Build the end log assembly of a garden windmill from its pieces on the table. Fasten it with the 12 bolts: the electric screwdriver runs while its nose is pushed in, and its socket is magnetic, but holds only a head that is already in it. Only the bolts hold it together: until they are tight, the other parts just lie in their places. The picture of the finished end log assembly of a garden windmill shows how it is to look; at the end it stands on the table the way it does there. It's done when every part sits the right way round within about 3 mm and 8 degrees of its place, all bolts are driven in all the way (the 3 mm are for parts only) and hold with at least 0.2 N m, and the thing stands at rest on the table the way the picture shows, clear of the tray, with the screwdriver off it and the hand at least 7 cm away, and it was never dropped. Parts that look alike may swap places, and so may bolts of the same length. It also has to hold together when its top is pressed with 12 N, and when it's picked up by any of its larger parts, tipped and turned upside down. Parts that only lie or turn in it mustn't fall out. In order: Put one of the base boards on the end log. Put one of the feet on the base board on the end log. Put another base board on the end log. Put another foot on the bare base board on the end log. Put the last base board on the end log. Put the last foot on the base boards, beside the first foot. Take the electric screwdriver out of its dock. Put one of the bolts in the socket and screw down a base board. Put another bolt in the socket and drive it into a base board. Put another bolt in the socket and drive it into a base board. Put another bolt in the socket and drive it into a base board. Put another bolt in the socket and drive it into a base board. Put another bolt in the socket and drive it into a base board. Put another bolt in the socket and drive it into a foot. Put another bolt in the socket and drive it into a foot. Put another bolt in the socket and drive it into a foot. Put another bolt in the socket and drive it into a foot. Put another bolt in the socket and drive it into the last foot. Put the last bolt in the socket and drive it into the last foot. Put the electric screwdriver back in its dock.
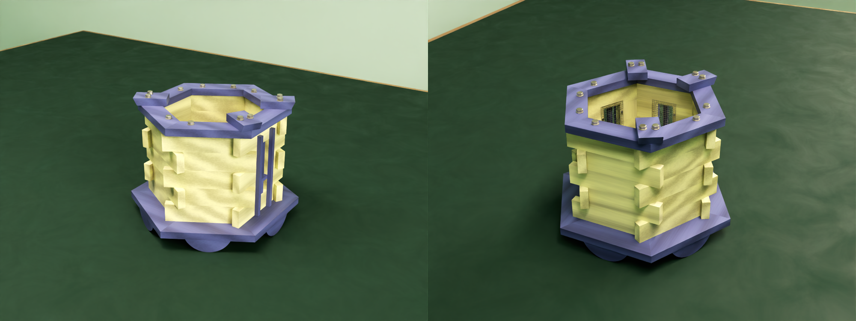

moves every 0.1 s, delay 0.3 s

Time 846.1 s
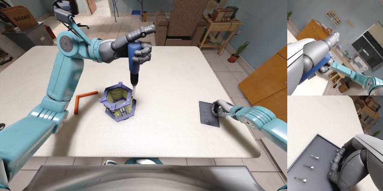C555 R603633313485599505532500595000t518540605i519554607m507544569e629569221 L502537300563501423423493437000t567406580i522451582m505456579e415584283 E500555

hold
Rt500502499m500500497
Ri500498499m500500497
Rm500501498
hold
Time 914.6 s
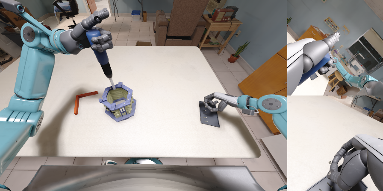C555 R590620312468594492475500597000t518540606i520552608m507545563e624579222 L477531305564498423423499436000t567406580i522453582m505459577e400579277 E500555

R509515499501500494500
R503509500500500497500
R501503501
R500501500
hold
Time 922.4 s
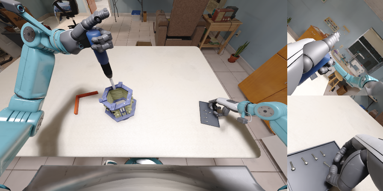C555 R602628312485599496475500597002t517534606i518559608m506543574e624579220 L477531305564498423423499436000t567406580i522453582m505459577e400579277 E500555

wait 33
R499500499
R498500499
R496501498
R495501498
R495500498
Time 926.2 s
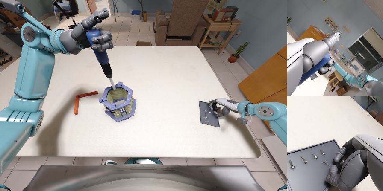C555 R602629312485599496475500597002t517534606i518559608m506543574e624579220 L477531305564498423423499436000t567406580i522453582m505459577e400579277 E500555

R496500498
R497500498
R498501499
R499502500
R500503500
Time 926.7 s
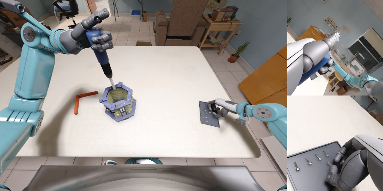C555 R599630311485599496475500597002t517534606i518559608m506543574e623579219 L477531305564498423423499436000t567406580i522453582m505459577e400579277 E500555

R500504499
R500505499
R500505500
hold
hold
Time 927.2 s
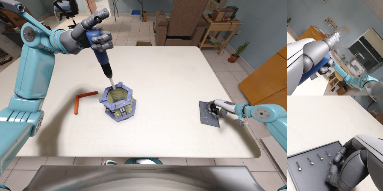C555 R599631311485599496475500597002t517534606i518559608m506543574e623580219 L477531305564498423423499436000t567406580i522453582m505459577e400579277 E500555

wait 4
R500501500
hold
R500501500
R500502500
hold
Rt500501501
R501501499t501502500i500498500
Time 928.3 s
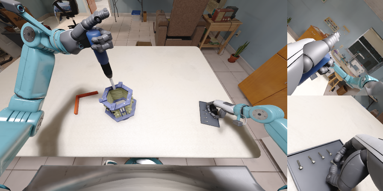C555 R599632311485599496475500597002t517534606i519559607m506543574e623581219 L477531305564498423423499436000t567406580i522453582m505459577e400579277 E500555

Rt501504499i501496499m500500497
R500501500t501505498i501495498
Rm500500497
Rt500503499i500497499m500500497
R500500500t500502499m500500497
Rt500502500i500498500m500500497
R500501500m500500497
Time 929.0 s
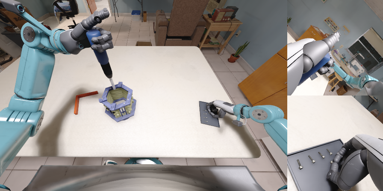C555 R599633311485599496475500597000t518539604i520554606m506543571e623581219 L477531305564498423423499436000t567406580i522453582m505459577e400579277 E500555

R500502500t500501500i500499500m500500497
Rm500500497
Rt499498502i499502502m500501499
R500501499m500500503
Rm500500505
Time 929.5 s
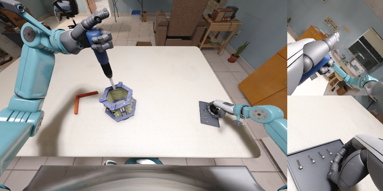C555 R599633311485599496475500597000t518540605i519554606m506544565e623581219 L477531305564498423423499436000t567406580i522453582m505459577e400579277 E500555

Ri500502501m500500506
Rm500500504
Rm500500503
hold
hold
hold
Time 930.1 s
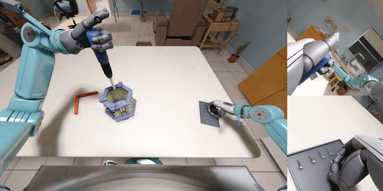C555 R599632311485599496475500597000t518539605i519555607m506543572e623581219 L477531305564498423423499436000t567406580i522453582m505459577e400579277 E500555

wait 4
R500501500
Ri500500501
Rt500501500i500498500
Rt500503499i500496499m500500497
R500502499
Ri500498499m500500497
Rt500503499m500500497
Ri500497499m500500497
Rm500500497
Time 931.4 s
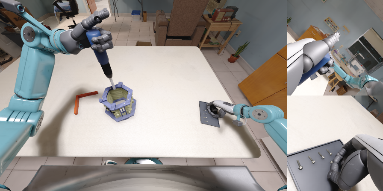C555 R599632311485599496475500597000t518540605i519553607m507544570e623581219 L477531305564498423423499436000t567406580i522453582m505459577e400579277 E500555

Rm500500497
Rm500500497
Re510486502
Rm500501498
hold
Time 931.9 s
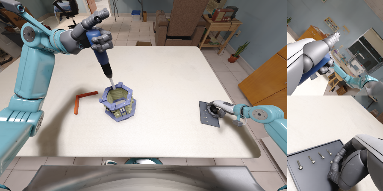C555 R599632311485599496475500597000t518540605i519553607m507544565e623581219 L477531305564498423423499436000t567406580i522453582m505459577e400579277 E500555

hold
Rm500501499
hold
R500501500 L502499500
R500499500 L506496500
R500497500 L511492500
R499492500500500501500t501503499i501497498 L519487500
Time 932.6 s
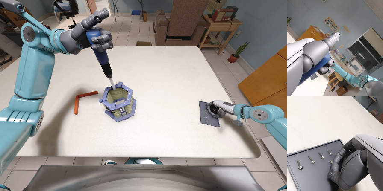C555 R599632311485599496475500597000t518540605i519553607m507545563e625577219 L477531305564498423423499436000t567406580i522453582m505459577e400579277 E500555

R497487500500500502500 L526483499
R493482501499500505500 L533478499
R486477502498500509500 L537476499
R478473503497500515500 L539479499
R471471504495500519500 L541484499
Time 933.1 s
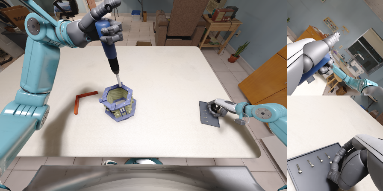C555 R597627311482598495475500597000t518540606i519553607m507545563e626575220 L488524305564498423423499436000t567406580i522453582m505459577e406575284 E500555

R466470504495500521500 L543491500
R464470504495500522500 L544496500
R463470503494499523500 L541498500
R463470503494499524500 L534499500
R463470503495500524500 L523500500
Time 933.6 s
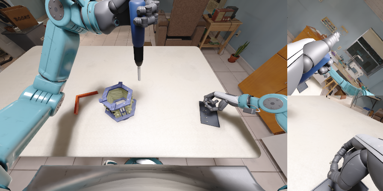C555 R580611312451586488475500597000t518540606i520553607m507545563e626576225 L510517305563498423423499437000t567406580i522453582m505459577e419570294 E500555

R463471503495500523500 L514500500
R461476504495500523500
R458482505494500523500
R456488505494500523500
R454494504495500523500
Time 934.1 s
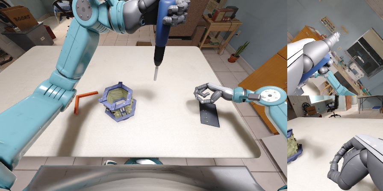C555 R559595314420557480475499597000t518540606i520553607m507545563e621583232 L521517305564498423423499436000t567406580i522453582m505459577e427568297 E500555

R452499503495501523500
R451502502495500523500
R451504502495500523500
R453505503495500522500
R457504503495500520500
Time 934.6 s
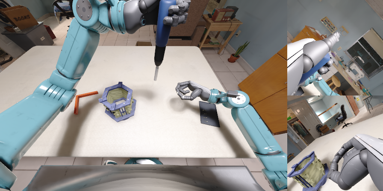C555 R533591315405517475475498597000t518541606i520553607m507545563e605599236 L521517305564498423423499436000t567406580i522453582m505459577e427568297 E500555

R463503503496500516500
R474502503497501511500
R484501502498501507500
R493500500
hold
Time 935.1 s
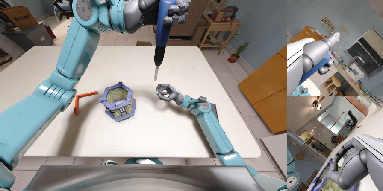C555 R513591317405483475475498597000t518541606i520553607m507545563e583609236 L521517305564498423423499436000t567406580i522453582m505459577e427568297 E500555

hold
hold
hold
R500500500
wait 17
L500500499
L500504499501501500500
L499509499500502500500
Ri500496498 L498516499500503500500
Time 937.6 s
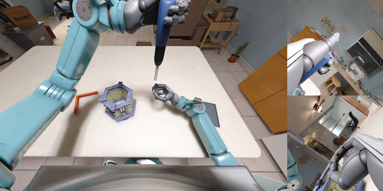C555 R511591317405481476476498597000t518541606i520553607m507545563e581610236 L521517305564498423423499436000t567406580i522453582m505459577e427568297 E500555

L498522498500504500500
L499523498500504500500
L500522499501503501500
L500516500
L499510500
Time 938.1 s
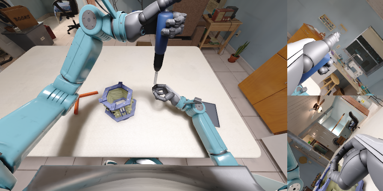C555 R511591317405481476476498597000t518540606i519553607m507545563e581610236 L520525304560497420420499440000t567406580i522453582m505459577e427575294 E500555

L499504500
hold
hold
hold
hold
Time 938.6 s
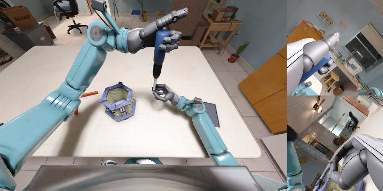C555 R511591317405481476476498597000t518540606i519553607m507545563e581610236 L520531304559498419419499441000t567406580i522453582m505459577e427577292 E500555

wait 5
L500500500500500500500
hold
hold
L500499499
hold
hold
hold
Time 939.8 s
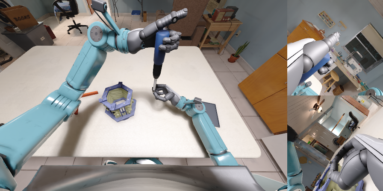C555 R511591317405481476476498597000t518540606i519553607m507545563e581610236 L520531304559497419419499441000t567406580i522453582m505459577e427577292 E500555

hold
hold
hold
Rt500503499
hold
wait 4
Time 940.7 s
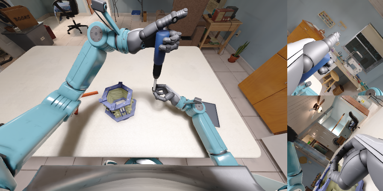C555 R511591317405481476476498597000t518540606i519553608m507545563e581610236 L520531304559497419419499441000t567406580i522453582m505459577e427577292 E500555

hold
hold
hold
R500499500
R500498501
R500497501
hold
R500498500
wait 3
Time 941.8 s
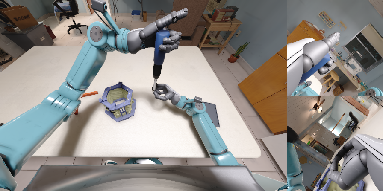C555 R511590317405481476476498597000t518540606i519553608m507545563e582610237 L520531304559497419419499441000t567406580i522453582m505459577e427577292 E500555

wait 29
Ri501496497
hold
hold
hold
hold
R501501500 L500499500
R502503500 L499497500
R505505499501500498500 L496494500
R512506499502500494500 L489493500
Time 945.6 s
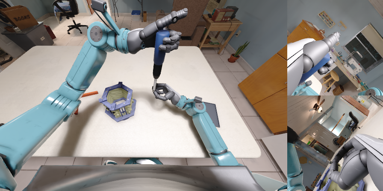C555 R511590317405481476476498597000t518540606i519553608m507545563e582610237 L520531304559497419419499441000t567406580i522453582m505459577e427577292 E500555

R522506498503500489500 L481494500501499500500
R535503498504500484500 L471497501e476499494
R544500497504500480500 L462500501501499500500
R550497497505500478500 L456502502501498501500
R552496496506500476500 L454503501501498501500
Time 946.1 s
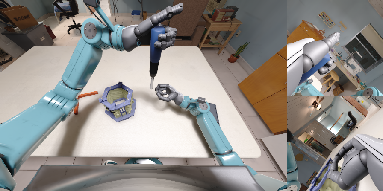C555 R516593317404489476476498597000t518540606i519553608m507545563e587608236 L516529304559497420419499441000t567406580i522453582m505459577e424577292 E500555

R552496495506500476500 L452504502501498500500
R551499494506500476500 L453503502
R549505495506500476500 L458503501501499500500
R548513496506500475500 L466502500
R545521496505499475500 L475502500500500501500
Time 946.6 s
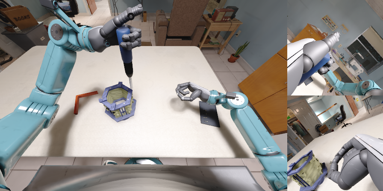C555 R545593315409535478476498597000t518540606i519553608m507545563e615591233 L490530305563497422422500437000t566406580i522453581m505459577e405578282 E500555

R543526496505499475500 L484501500500500501500
R542529497506500476500 L493500500
R541530497506500476500
R540531497506500475500
R538531496506500475500t499503498
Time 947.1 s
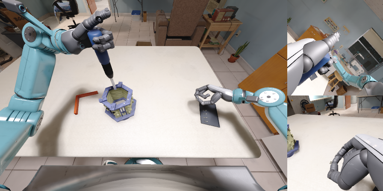C555 R568603313431570483475499597000t518540606i519553608m507545563e624580229 L477531305564497423423499436000t566406580i522453581m505459577e399578277 E500555

R535531496505501477500
R532529496504501480500
R525525497504500484500t500503499
R517520497503500489500
R509514498501500494500
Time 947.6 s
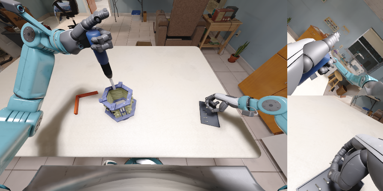C555 R591620312468594492475500597000t517541606i519553607m507545563e627575222 L476531305564497423423499436000t566406580i522453581m505459577e399578277 E500555

R503509499
R501504500500500499500
hold
hold
hold
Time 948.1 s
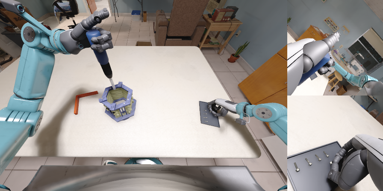C555 R600630311484599496475500597000t517541606i519553607m507545563e626575220 L476531305564497423423499436000t566406580i522453581m505459577e399578277 E500555

hold
R500501500
R500502500
R500503500
R500503500
R500502500
R500502500
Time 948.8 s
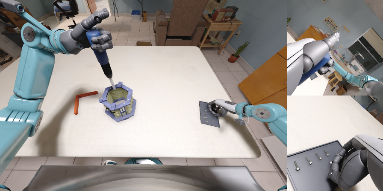C555 R600631311485599496475500597000t517541606i519553607m507545563e626575220 L476531305564497423423499436000t566406580i522453581m505459577e399578277 E500555

R500502500
hold
R501501499t500502499i500497498m500499501
Rm500499502
Ri501497498
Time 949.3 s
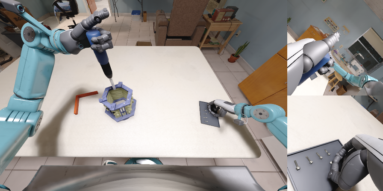C555 R600632311485599496475500597000t517541606i519553607m507545563e626576220 L476531305564498423423499436000t566406580i522453581m505459577e399578277 E500555

Ri500498498
Rt500501500i500499500m500500499
Rt500499500i500501500
Rt500498500i500501500
Rt500497500i500502500
Rt500497500i499503500
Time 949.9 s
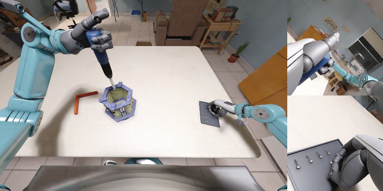C555 R600632311485599496475500597000t517541606i519553608m507544564e626576220 L476531305564497423423499436000t566406580i522453581m505459577e399578277 E500555

Ri499503500m500499505
Rm500500506
Rt501498500i500503500m500501507
Rt501497500m500500506
Ri500502500m500500505
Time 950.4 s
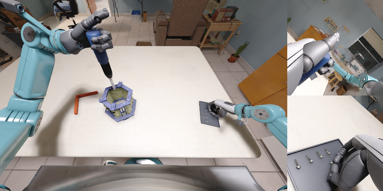C555 R600632311485599496475500597000t517537606i519556607m507544564e626576220 L476531305564497423423499436000t566406580i522453581m505459577e399578277 E500555

hold
hold
Rt500500501
Rm499500501
hold
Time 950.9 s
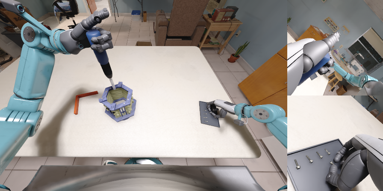C555 R600632311485599496475500597002t518535606i518559608m506544574e626576220 L476531305564497423423499436000t566406580i522453581m505459577e399578277 E500555

hold
hold
hold
hold
hold
hold
hold
hold
Rt499499500
hold
hold
hold
hold
hold
hold
hold
Rt501500500
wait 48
R500499500
R500497501
R501495501
R503493501
R504493500
R505495501
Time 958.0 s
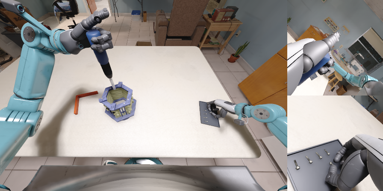C555 R600631311485599496475500597003t518534606i518559608m506544574e626575220 L476531305564497423423499436000t566406580i522453581m505459577e399578277 E500555

R504497501
R503501501
hold
R500502500
hold
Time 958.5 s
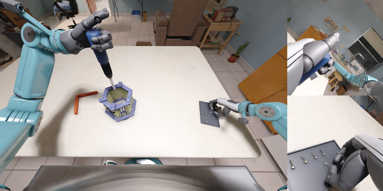C555 R602629312485599496475500597003t518534606i518559608m506544574e627574220 L476531305564497423423499436000t566406580i522453581m505459577e399578277 E500555

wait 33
R499500499
R497500498
R495500497
R495500497
R497501499
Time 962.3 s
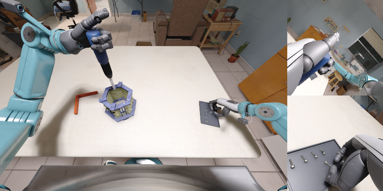C555 R602629311485599496475500597003t518534606i518559608m506544574e627574220 L476531305564497423423499436000t566406580i522453581m505459577e399578277 E500555

hold
R500503500
R500504500
R500505500
R500505500
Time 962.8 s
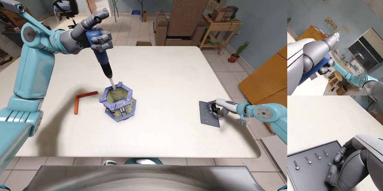C555 R600630311485599496475500597003t518534606i518559608m506544574e626575219 L476531305564497423423499436000t566406580i522453581m505459577e399578277 E500555

hold
hold
R500501499
hold
R500500500
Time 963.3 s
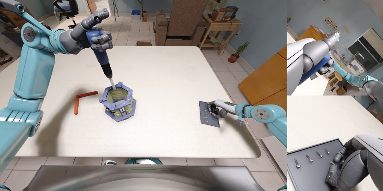C555 R600632311485599496475500597003t518534606i518559608m506544574e626576220 L476531305564498423423499436000t566406580i522453581m505459577e399578277 E500555

hold
R500501500t499500500
hold
R500502500
Rt500500501
hold
Rt500502501i500498501
Rt500501500i500499500
Rt500503499i500497499m500500498
R500501499t501505498i501495498m500500497
hold
Rm500500497
R500501500t500502499i500498499m500500497
